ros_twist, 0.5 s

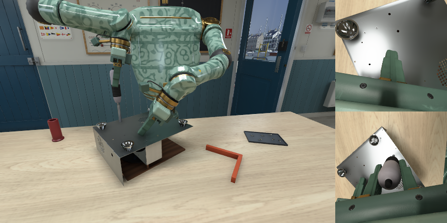R 370 -232 260, 11 -21 -97, -99 -13 -8, 31. L 510 -142 121, -6 -61 -79, -100 9 1, 0. Base. Camera 980 -120 364, -93 13 -35, 14 99 -1

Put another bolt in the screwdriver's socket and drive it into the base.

right_twist: {linear: {x: 0.003, y: 0.003, z: 0.002}, angular: {x: -0.03, y: 0.03, z: 0.00}}
right_gripper: {position: 0.021}
left_twist: {linear: {x: 0.000, y: 0.000, z: 0.000}, angular: {x: 0.00, y: 0.00, z: 0.00}}
left_gripper: {position: 0.000}
cmd_vel: {linear: {x: 0.000, y: 0.000}, angular: {z: 0.000}}
